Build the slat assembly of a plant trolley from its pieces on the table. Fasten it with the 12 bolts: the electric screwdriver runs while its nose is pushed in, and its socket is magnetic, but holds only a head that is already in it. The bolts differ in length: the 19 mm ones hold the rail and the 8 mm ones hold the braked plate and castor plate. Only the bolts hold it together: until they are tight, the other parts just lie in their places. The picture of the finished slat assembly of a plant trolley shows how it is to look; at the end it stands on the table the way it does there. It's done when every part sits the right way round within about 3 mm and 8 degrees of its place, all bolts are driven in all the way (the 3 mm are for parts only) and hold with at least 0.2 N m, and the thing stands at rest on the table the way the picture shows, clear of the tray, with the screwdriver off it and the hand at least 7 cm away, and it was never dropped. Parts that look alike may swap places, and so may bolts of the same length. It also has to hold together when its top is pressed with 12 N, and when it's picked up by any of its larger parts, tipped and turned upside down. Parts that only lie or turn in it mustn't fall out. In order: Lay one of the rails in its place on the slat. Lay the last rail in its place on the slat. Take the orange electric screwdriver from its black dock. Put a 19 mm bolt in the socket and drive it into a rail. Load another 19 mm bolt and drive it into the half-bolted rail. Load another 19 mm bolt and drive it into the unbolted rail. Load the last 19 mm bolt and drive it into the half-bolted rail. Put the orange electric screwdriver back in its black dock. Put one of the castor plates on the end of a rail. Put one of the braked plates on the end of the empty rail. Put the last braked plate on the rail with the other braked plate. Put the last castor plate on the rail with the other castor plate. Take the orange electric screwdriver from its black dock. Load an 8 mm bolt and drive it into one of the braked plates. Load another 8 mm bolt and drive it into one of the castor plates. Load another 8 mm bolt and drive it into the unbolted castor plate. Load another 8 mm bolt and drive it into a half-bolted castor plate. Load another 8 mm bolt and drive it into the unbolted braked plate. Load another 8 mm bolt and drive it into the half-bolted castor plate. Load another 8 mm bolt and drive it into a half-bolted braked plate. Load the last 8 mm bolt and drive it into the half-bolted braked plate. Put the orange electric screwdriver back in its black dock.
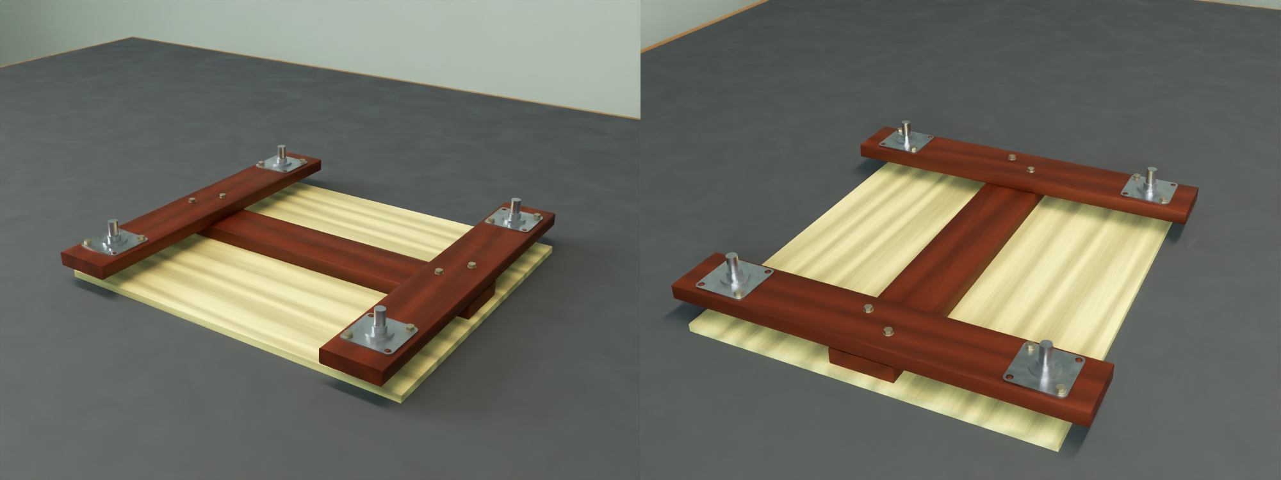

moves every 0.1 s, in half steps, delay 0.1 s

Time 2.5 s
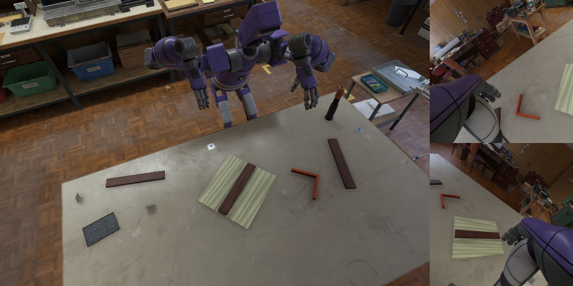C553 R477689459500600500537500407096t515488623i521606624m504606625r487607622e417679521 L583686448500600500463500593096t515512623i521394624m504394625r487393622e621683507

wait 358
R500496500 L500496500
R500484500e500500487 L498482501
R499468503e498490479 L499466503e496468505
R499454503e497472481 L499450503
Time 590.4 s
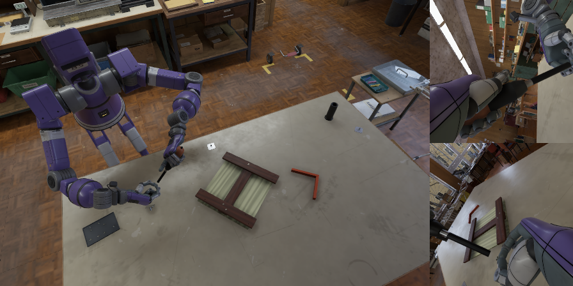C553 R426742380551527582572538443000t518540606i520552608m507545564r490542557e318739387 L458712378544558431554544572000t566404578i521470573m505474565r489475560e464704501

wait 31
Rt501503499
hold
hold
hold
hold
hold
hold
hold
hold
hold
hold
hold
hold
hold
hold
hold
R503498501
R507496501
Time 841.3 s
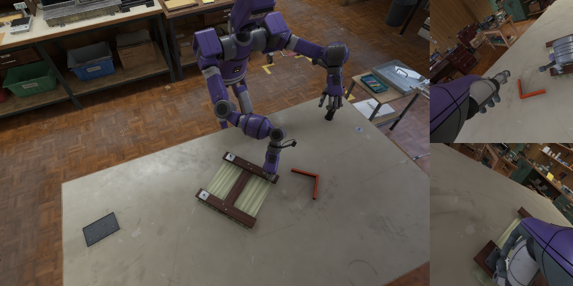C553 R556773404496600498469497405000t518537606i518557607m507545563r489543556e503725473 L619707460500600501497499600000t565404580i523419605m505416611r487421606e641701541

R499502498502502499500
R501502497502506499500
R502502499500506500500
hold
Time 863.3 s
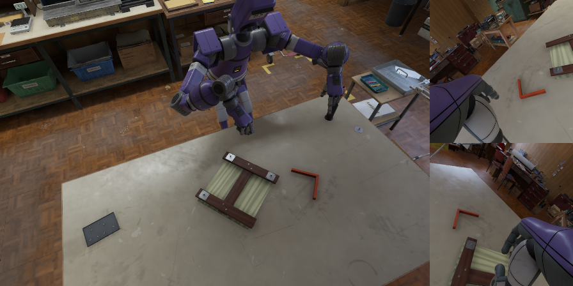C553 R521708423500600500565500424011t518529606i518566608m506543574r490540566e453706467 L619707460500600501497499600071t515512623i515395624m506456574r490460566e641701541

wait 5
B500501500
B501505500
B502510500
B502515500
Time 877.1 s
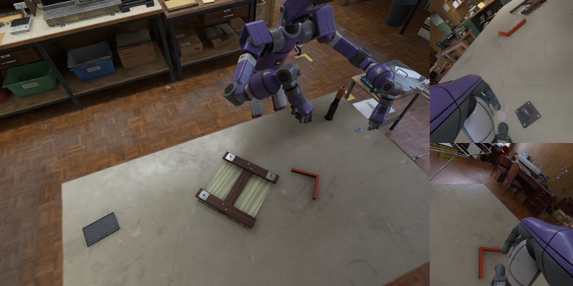C553 R585708436500600500565500424011t518529606i518566608m506543574r490540566e516706480 L700771476500600500548500588014t517474606i517432608m506457574r490460566e700723568

L475510509500514500500t500496499i501504499m500500497r500500497
L472512510500516500500t500496499
L471512509500516500500t500496499i500504499m500500497r500500497
L477514508500514500500m500500497r500500497e500500500
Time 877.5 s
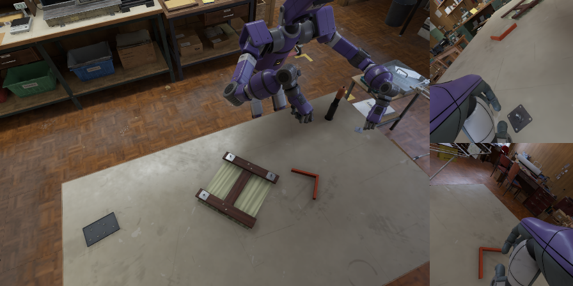C553 R585708436500600500565500424011t518529606i518566608m506543574r490540566e516706480 L696773478500600500556500583009t518471605i518436607m506457572r490460564e700724569

L485516506500510500500t500502501i500498501m500500503r500500503
L492518502m500500502
L496520500
L500518500m500499502
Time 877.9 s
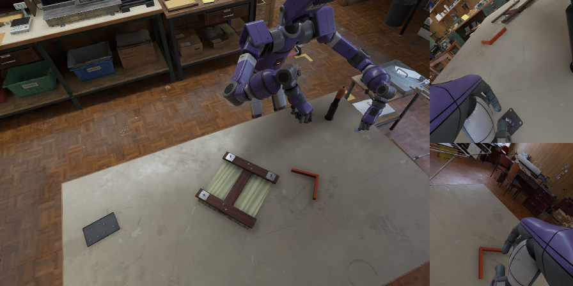C553 R585708437500600500565500424011t518529606i518566608m506543574r490540566e516706480 L692776479500600499562500579009t518470606i518435607m506457572r490460565e699725569

L500514500
L500512500m500500502
L500512500
L500508500
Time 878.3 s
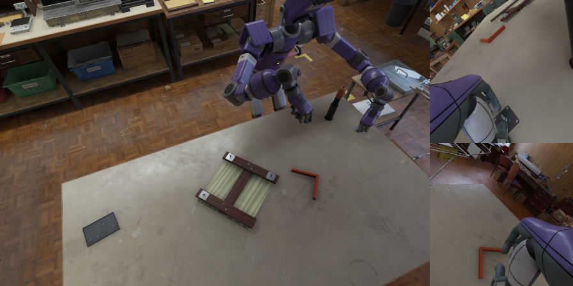C553 R585708437500600500565500424011t518529606i518566608m506543574r490540566e516706480 L692779479500600499562500579011t518471606i518434608m506456574r490460566e699726569

hold
hold
Lt500496500i500503500
Lt500497499i500502499m500500499r500500499
Lt500495498i500504498m500500497r500500497
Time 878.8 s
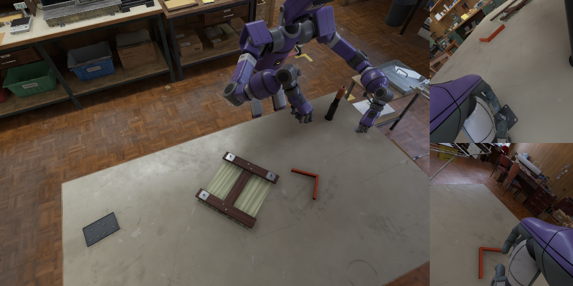C553 R585708436500600500565500424011t518529606i518566608m506543574r490540566e516706480 L692780479500600499562500579009t518470606i518436608m506457574r490460566e698727568

Li500504498
Li500503499m500500497r500500497
Lt500498500i500502500m500500497r500500497
Li500502500m500500497
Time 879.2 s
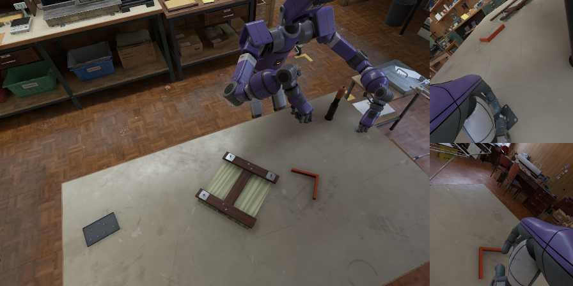C553 R585708436500600500565500424011t518529606i518566608m506543574r490540566e516706480 L692780479500600499562500579003t518466604i518440606m506457571r490460563e698727568

Lt500498500i500502500m500500497r500500497
Lt500498500i500502500m500500497r500499497
Lt500502502i500498502m500500506r500500506
Li500503502
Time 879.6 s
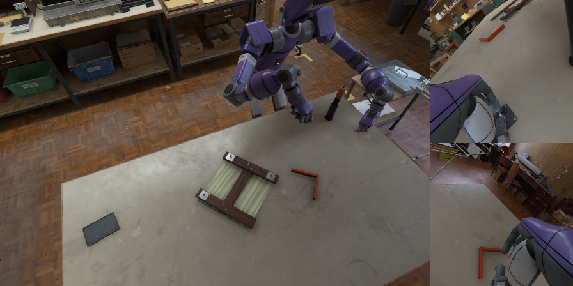C553 R585708437500600500565500424011t518529606i518566608m506543574r490540566e516706480 L692780479500600499562500579000t518464605i519442606m507457567r490459559e698727568

hold
Li500505500
Lt500499499i500501499
Lt500496498i500502498m500500499r500500498
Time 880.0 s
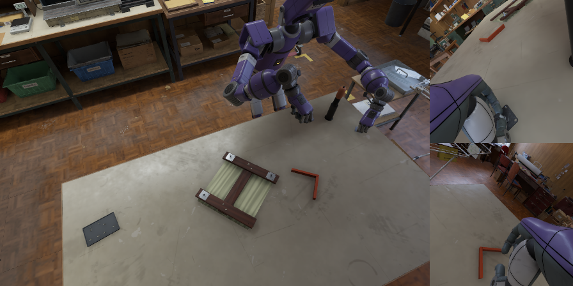C553 R585708436500600500565500424011t518529606i518566608m506543574r490540566e516706480 L692780479500600499562500579001t517467607i519444608m507457574r490460566e698727568

Lt501494498i501503498m500500497r500500497
hold
Li501504498m500500497r500500497
Lm500500497r500500497
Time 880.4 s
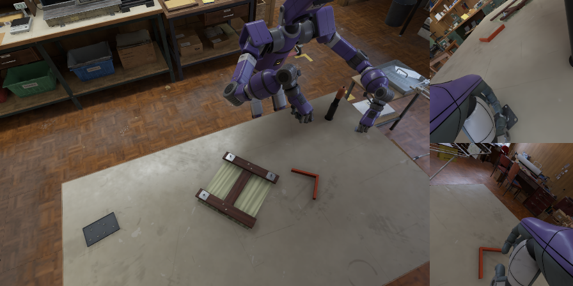C553 R585708437500600500565500424011t518529606i518566608m506543574r490540566e516706480 L692780479500600499562500579000t518465606i519444608m507457572r490460564e698727568

Lt500496498m500500497
Lm500500497r500500497
Lm500500497
Lm500500497r500499497
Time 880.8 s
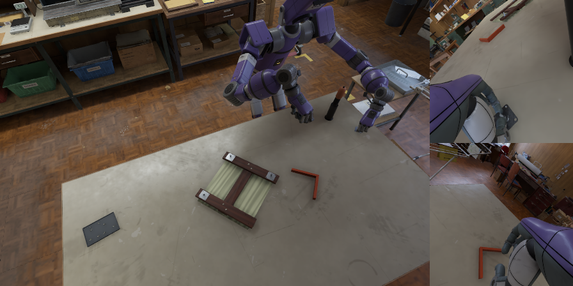C553 R585708437500600500565500424011t518529606i518566608m506543574r490540566e516706480 L692780479500600499562500579000t518465606i519444608m507457568r490460560e698727568

Lm500500497r500499497
L500496500m500500497
L499486498m500499498r500499498
L499474498
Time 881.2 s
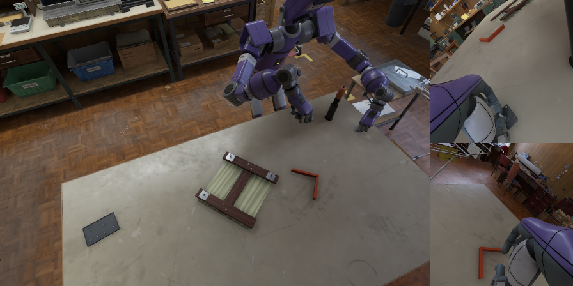C553 R585708436500600500565500424011t518529606i518566608m506543574r490540566e516706480 L692780479500600500562500579000t518465606i519444608m507456564r490459557e698727569

L500464500502498499500m500499499r500498499
L497450499502492499500
L491432496500484500500
L486418494500476500500
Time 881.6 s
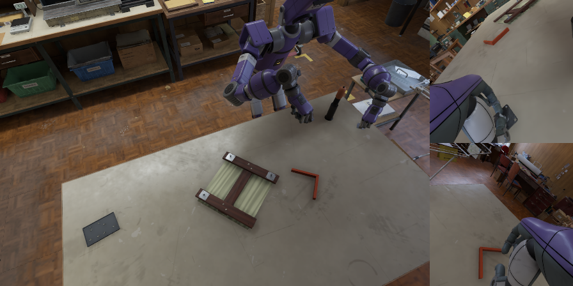C553 R585708436500600500565500424011t518529606i518566608m506543574r490540566e516706480 L692773479501600500560499580000t518465606i519444608m507455563r490457556e700724569

L486406494500470500500
L486396494500466500500
L486398496500466500500
L486394494498466501500
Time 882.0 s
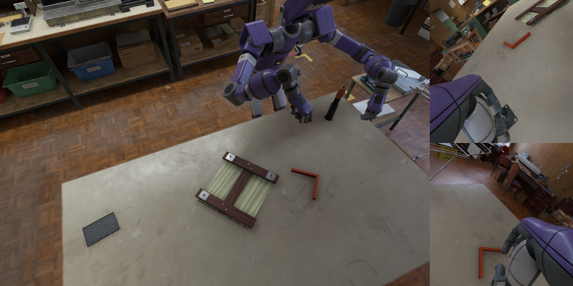C553 R585708437500600500565500424011t518529606i518566608m506543574r490540566e516706480 L688750477501600500539500592000t518465606i519444608m507455563r490457556e703718571

L486396494501468502500
L486400496501470502500
L489400497500470500500
L489408497500472500500e505460466
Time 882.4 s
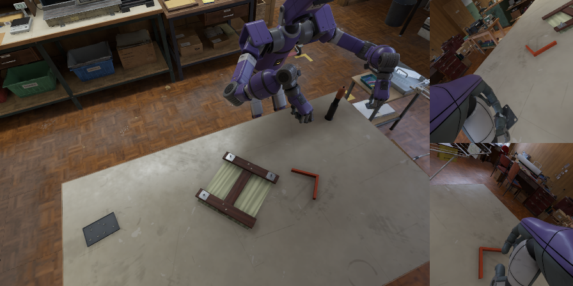C553 R585708436500600500565500424011t518529606i518566608m506543574r490540566e516706480 L685728476500600500516500599000t518465606i519444608m507455563r490457556e705712567

L486418496500476500500
L489432497500482500500
L492448497500488500500
L495462498501492502500
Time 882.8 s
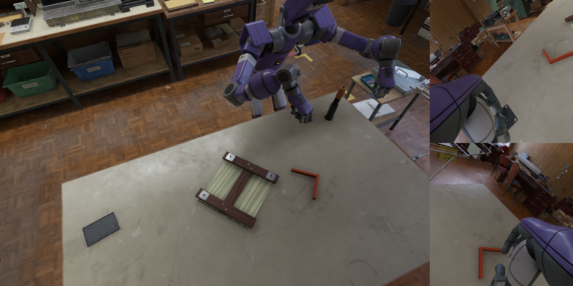C553 R585708436500600500565500424011t518529606i518566608m506543574r490540566e516706480 L683712476501600500500500600000t518465606i519444608m507455563r490457556e706704560

L496476497
L497488499
hold
L500498500499500498500
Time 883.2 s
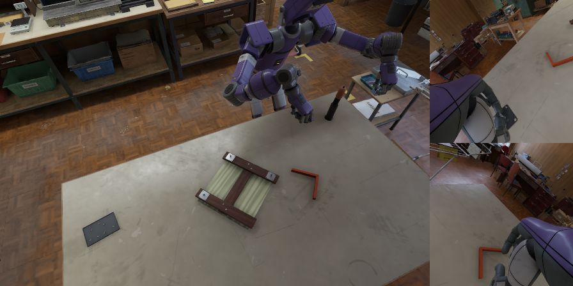C553 R585708436500600500565500424011t518529606i518566608m506543574r490540566e516706480 L682708476500600500498500600000t518465606i519444608m507455563r490457556e705702556

hold
hold
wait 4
B500498500
B501496499
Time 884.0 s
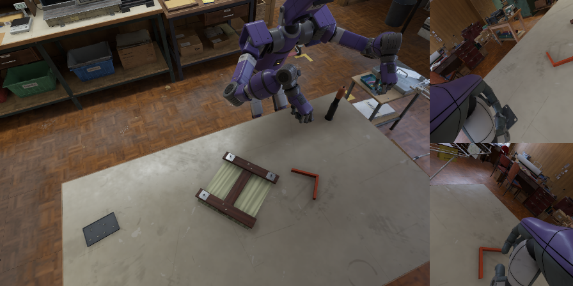C553 R585708436500600500565500424011t518529606i518566608m506543574r490540566e516706480 L682707475501600500498500600000t518465606i519444608m507455563r490457556e705702556

B501493498
B501491498
B501489498
B502487497
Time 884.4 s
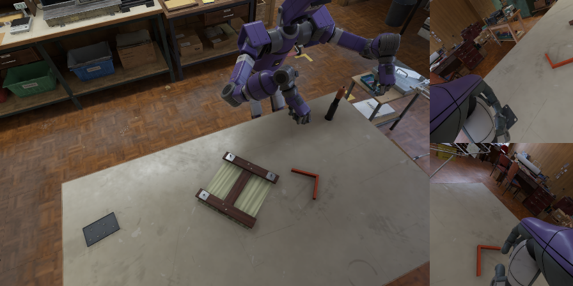C553 R582708435500600500565500424011t518529606i518566608m506543574r490540566e513706479 L680707474501600500498500600000t518465606i519444608m507455563r490457556e703702555

B502485496
B502483496
B503481496
B503479496
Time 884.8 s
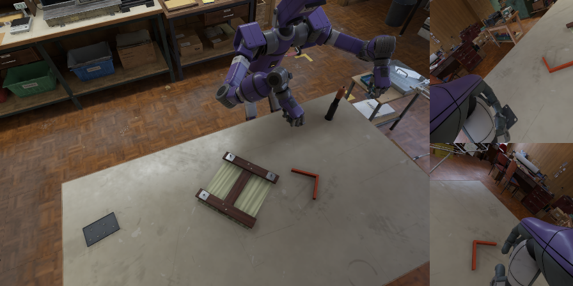C553 R573708432500600500564500423011t518529606i518566608m506543574r490540566e507706477 L672707469501600500499500600000t518465606i519444608m507455563r490457556e697702550

B503477495
B503475494
B504474494
B504472494
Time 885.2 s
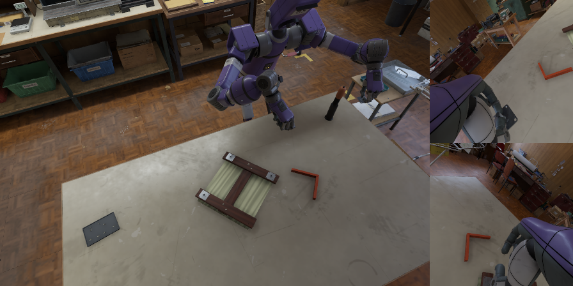C553 R564708428500600500563500423011t518529606i518566608m506543574r490540566e496706473 L663707464501600500500500600000t518465606i519444608m507455563r490457556e688702544

B504471494
B504469493
B504467492
B504466492
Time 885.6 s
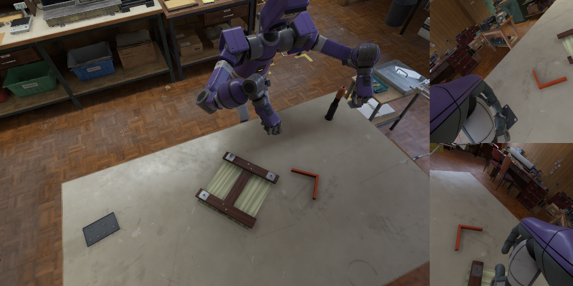C553 R548708421500600500562500421011t518529606i518566608m506543574r490540566e483706469 L647707455501600500503500600000t518465606i519444608m507455563r490457556e676702536

B505464492
B505464492
B505463492
B505462492
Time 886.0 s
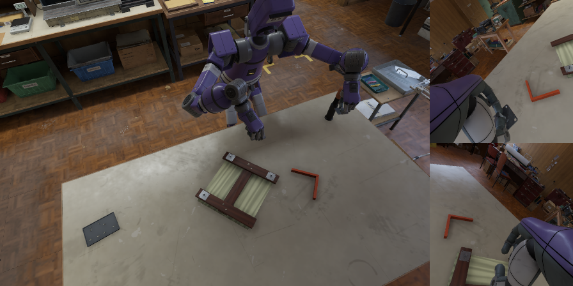C553 R530708415500600500560500420011t518529606i518566608m506543574r490540566e467706464 L630707446500600500505500600000t518465606i519444608m507455563r490457556e661702526

B505462491
Lt501496499 B505461491
B505460491
B505460491
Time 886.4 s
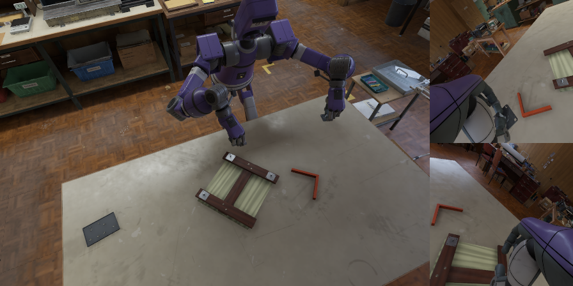C553 R513708409500600500558500418011t518529606i518566608m506543574r490540566e449706459 L614707438501600500507500600000t518465606i519444608m507455563r490457556e645702516

B505458491
B505458491
B506458491
B506459490
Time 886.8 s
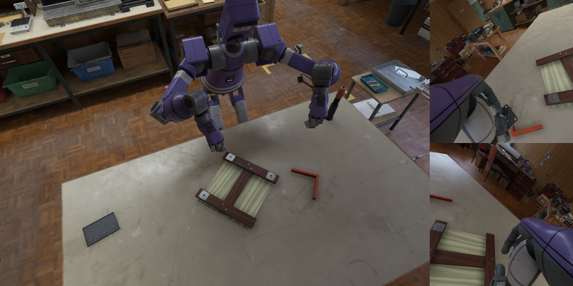C553 R493708402500600500556500417011t518529606i518566608m506543574r490540566e430706454 L595707429501600500510500599000t518464606i519444608m507455563r490457556e627702506

B505459490
B505460491
B505460491
B505460491
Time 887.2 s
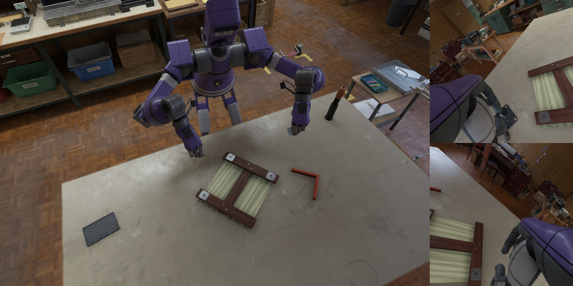C553 R472708397500600500553500415011t518529606i518566608m506543574r490540566e411706450 L575707420501600500513500599000t518464606i519444608m507455563r490457556e610702497

B505461491
B505462492
B505462492
B505463492
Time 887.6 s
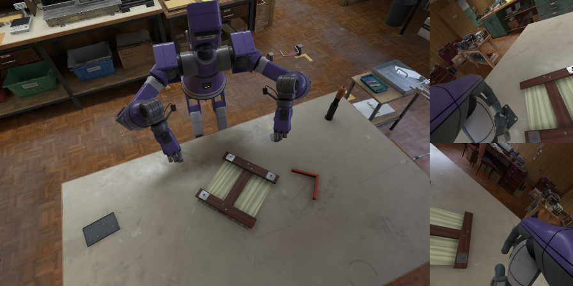C553 R450708391500600500551500414011t518529606i518566608m506543574r490540566e393706447 L553707411500600500516500599000t518464606i519444608m507455563r490457556e592702488

Lt500496498 B505465492
B505466492
B504467493
B504469493
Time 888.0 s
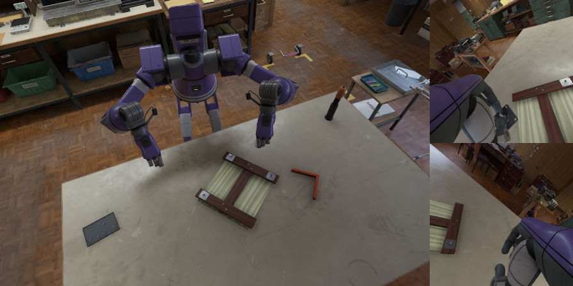C553 R432708387500600500549500413011t518529606i518566608m506543574r490540566e376706444 L536707405501600500518500598000t518464606i519444608m507455563r490457556e576702480

B504470493
B504471493
B504473494
B503474495
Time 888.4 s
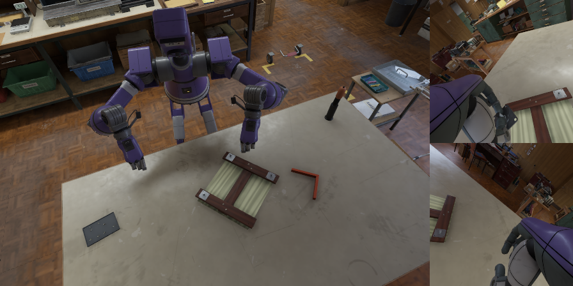C553 R417708384500600500547500412011t518529606i518566608m506543574r490540566e361706442 L521707400501600500520500598000t518464606i519444608m507455563r490457556e563702474

B503476495
Lt501496498 B503479495
B503481495
B502483496
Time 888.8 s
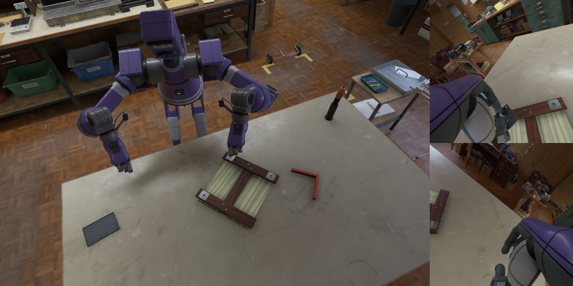C553 R406708382500600500546500411011t518529606i518566608m506543574r490540566e350706440 L510707396501600499521500598000t518464606i519444608m507455563r490457556e552702469

B502485497
B502487497
B501489497
B501491498
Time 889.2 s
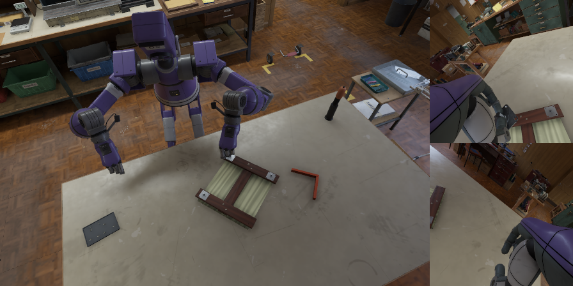C553 R397708380500600500545500410011t518529606i518566608m506543574r490540566e343706439 L502707393500600499523500597000t518464606i519444608m507455563r490457556e545702466

B501493499
Lt500496498 B501495499
hold
hold
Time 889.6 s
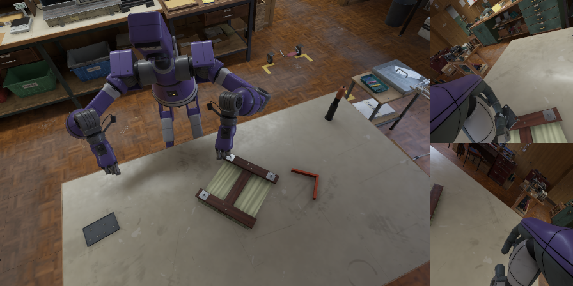C553 R394708380500600500544500410011t518529606i518566608m506543574r490540566e339706439 L499707393501600499523500597000t518464606i519444608m507455563r490457556e541702465

hold
hold
hold
hold
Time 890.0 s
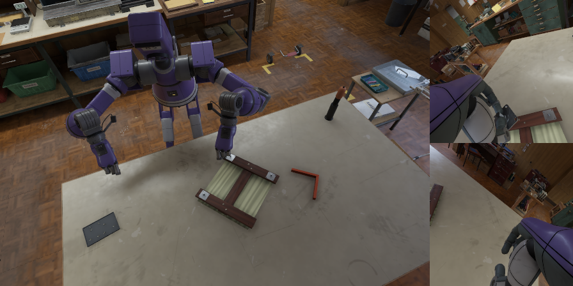C553 R394708380500600500544500410011t518529606i518566608m506543574r490540566e339706439 L499707393500600499523500597000t518464606i519444608m507455563r490457556e541702465

hold
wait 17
L502504499
L506510495500498500500
L513522486500492500500
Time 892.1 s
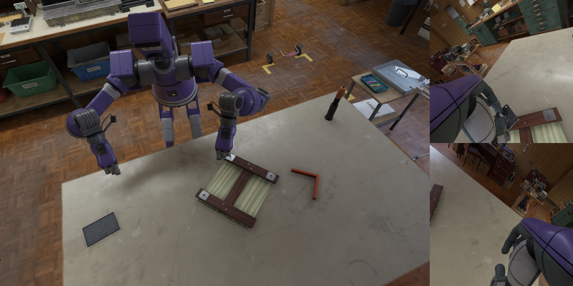C553 R394708380500600500544500410011t518529606i518566608m506543574r490540566e339706439 L499708392500600499523500597000t518464606i519444608m507455563r490457556e541702465

L519538476500484500500
L524552469500476500500
L528560463499468498500
L531566461499464498500
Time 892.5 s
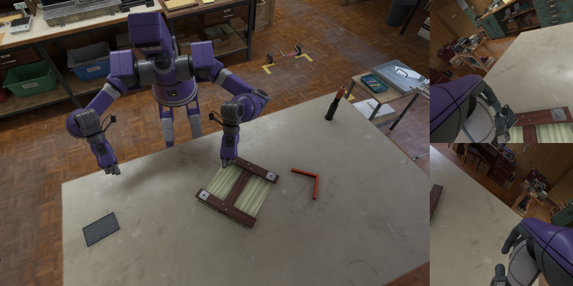C553 R394708380500600500544500410011t518529606i518566608m506543574r490540566e339706439 L504717387501600500509500600000t518464606i519444608m507455563r490457556e541705466

L533566460497464499500
L535570459497462499500
L536568456497462499500
L536568456499462498500
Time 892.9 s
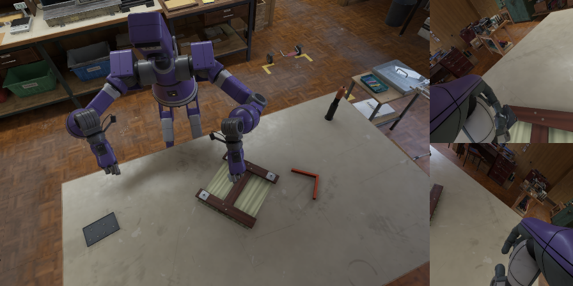C553 R394708380500600500544500410011t518529606i518566608m506543574r490540566e339706439 L510729379501600499485501599000t518464606i519444608m507455563r490457556e538710465

L536570456499462498500
L536568456499462498500
L536566456499462498500
L536560456498464496500
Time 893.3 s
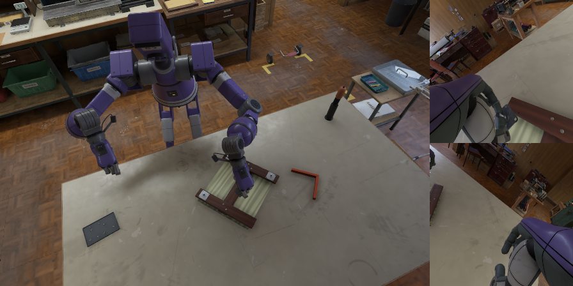C553 R394708380500600500544500410011t518529606i518566608m506543574r490540566e339706439 L517744370501600500459501591000t518464606i519444608m507455563r490457556e532715461

L534552457496464497500
L531552461497468499500
L529552465499474498500
L524550472499480498500
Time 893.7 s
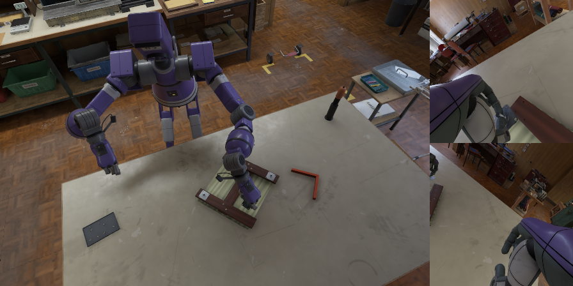C553 R394708380500600500544500410011t518529606i518566608m506543574r490540566e339706439 L525758360502600500436501576000t518464606i519444608m507455563r490457556e524717454

L517542480499488498500
L512532489497494499500
L508522494497496499500
L504514498
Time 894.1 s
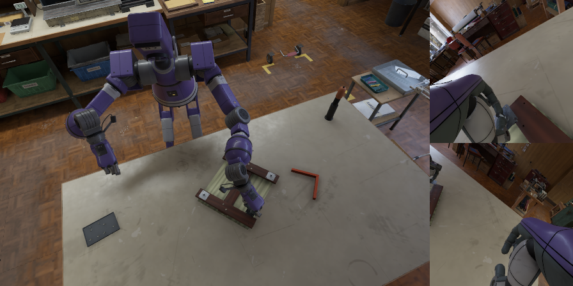C553 R394708380500600500544500410011t518529606i518566608m506543574r490540566e339706439 L529766357503600500430502571000t518464606i519444608m507455563r490457556e517718450

hold
hold
hold
hold
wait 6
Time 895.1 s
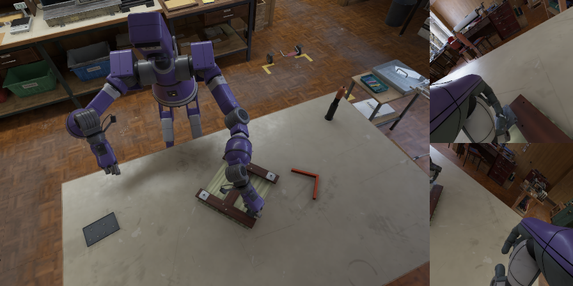C553 R394708380500600500544500410011t518529606i518566608m506543574r490540566e339706439 L529767356503600499429503570000t518464606i519444608m507455563r490457556e517718450

hold
hold
hold
hold
hold
hold
hold
hold
hold
hold
hold
hold
hold
hold
Li500504498
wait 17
L498500496
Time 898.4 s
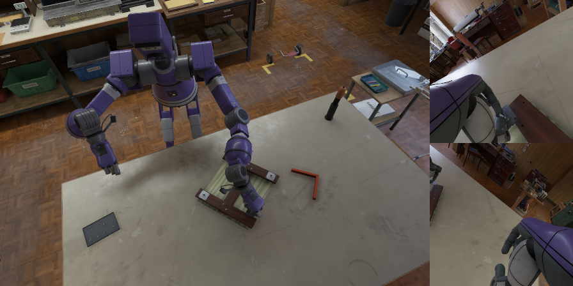C553 R394708380500600500544500410011t518529606i518566608m506543574r490540566e339706439 L529767356503600499429503570000t518464606i519444608m507455563r490457556e517718450

L493502490
L484504483
L479508477
L480508479
